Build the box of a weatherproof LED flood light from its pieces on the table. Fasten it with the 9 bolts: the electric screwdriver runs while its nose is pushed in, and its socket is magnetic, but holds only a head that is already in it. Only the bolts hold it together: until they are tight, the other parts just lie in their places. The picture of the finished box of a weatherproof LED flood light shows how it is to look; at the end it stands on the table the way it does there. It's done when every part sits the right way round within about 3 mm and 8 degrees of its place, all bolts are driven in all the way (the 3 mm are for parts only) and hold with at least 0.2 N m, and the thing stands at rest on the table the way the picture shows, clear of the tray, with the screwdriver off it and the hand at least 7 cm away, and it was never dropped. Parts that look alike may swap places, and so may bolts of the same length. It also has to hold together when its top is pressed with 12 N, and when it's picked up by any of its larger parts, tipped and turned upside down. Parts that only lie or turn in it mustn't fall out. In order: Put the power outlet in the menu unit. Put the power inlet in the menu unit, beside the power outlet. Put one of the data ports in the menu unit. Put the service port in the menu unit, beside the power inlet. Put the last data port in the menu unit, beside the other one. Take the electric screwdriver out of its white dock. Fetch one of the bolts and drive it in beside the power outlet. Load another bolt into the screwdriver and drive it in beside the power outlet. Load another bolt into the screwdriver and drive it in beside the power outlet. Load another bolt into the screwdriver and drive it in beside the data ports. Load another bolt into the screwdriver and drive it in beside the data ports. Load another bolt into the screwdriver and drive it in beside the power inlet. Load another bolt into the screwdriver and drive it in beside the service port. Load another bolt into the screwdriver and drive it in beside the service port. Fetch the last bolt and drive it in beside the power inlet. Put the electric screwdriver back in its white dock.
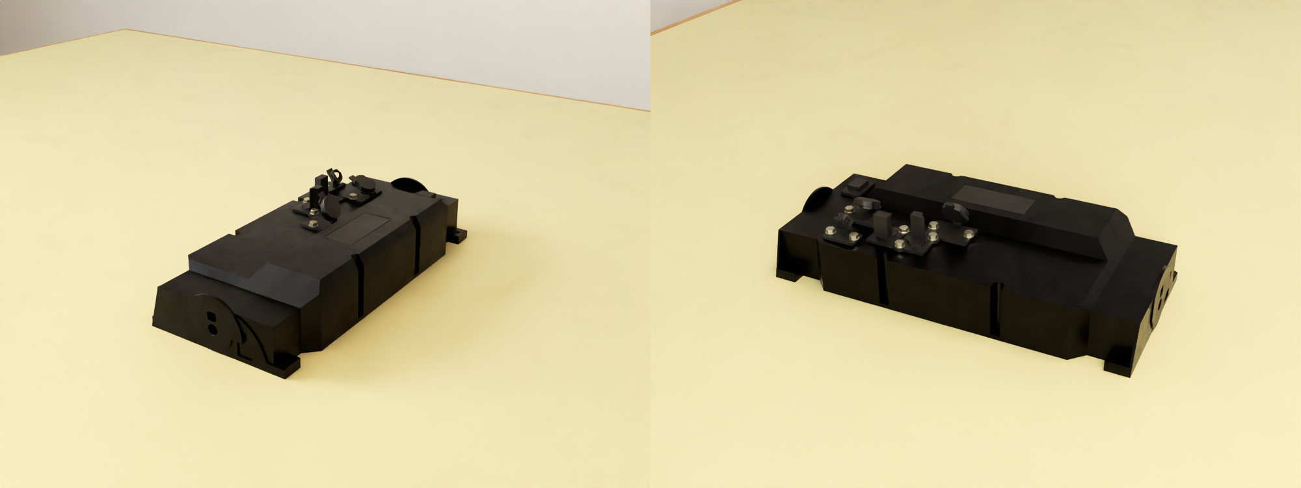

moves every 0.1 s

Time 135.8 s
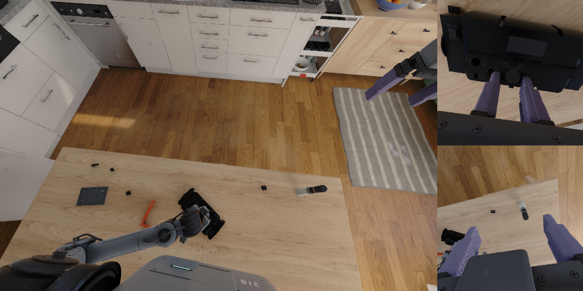C568 R610574315500600500598500482094e602506241 L484694244511599512429499570030e391636213 E510568

L502506503498499502500
L501508504499499502500
L500507503
L500505501
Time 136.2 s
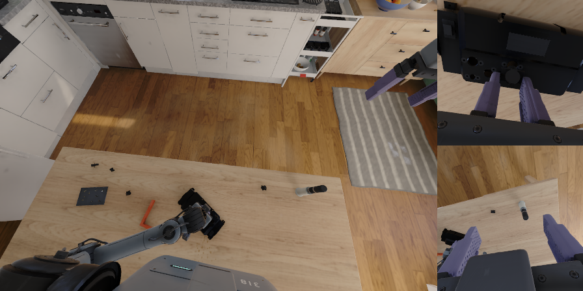C568 R610574315500600500598500482094e602506241 L484696245508599510428499569030e394638210 E510568

hold
hold
hold
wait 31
L500501500499500501500
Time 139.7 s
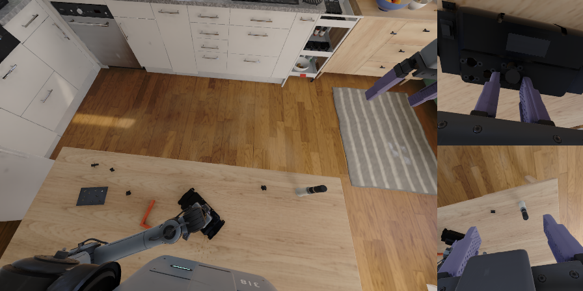C568 R610574315500600500598500482094e602506241 L484697245508599510428499569030e394638210 E510568

L500504501496500504500
L500506500494500507500
L500506499493500507500
L499504500494500506500
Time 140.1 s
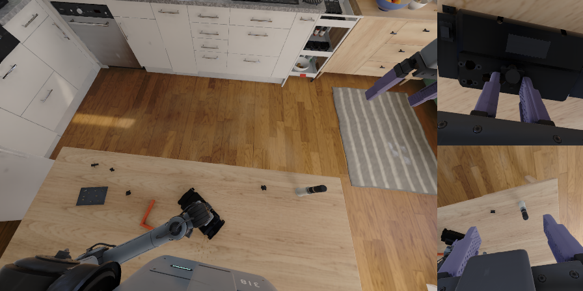C568 R610574315500600500598500482094e602506241 L484699245500600502428499569030e402641205 E510568

L499502499496500503500
hold
L499500500
hold
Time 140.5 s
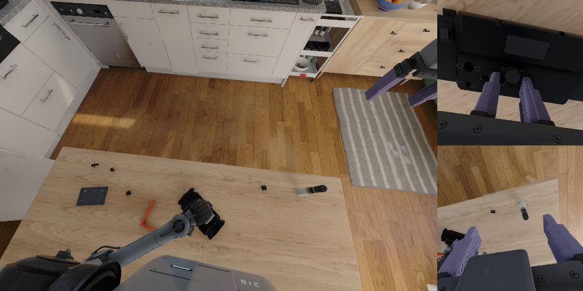C568 R610574315500600500598500482094e602506241 L484700245498600498428499569030e405642203 E510568

hold
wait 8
L501501500
L502501501499500500500
hold
